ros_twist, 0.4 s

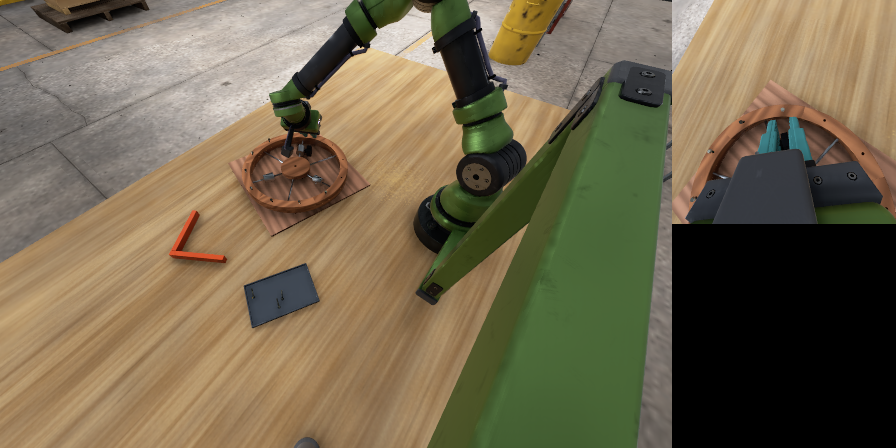R 468 -6 84, 28 -57 -77, -90 -45 0, 17. Camera 23 444 534, 34 -44 -83, -79 -61 0

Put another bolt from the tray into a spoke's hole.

twist: {linear: {x: -0.058, y: 0.091, z: 0.029}, angular: {x: -0.21, y: 0.36, z: 0.59}}
gripper: {position: 0.017}
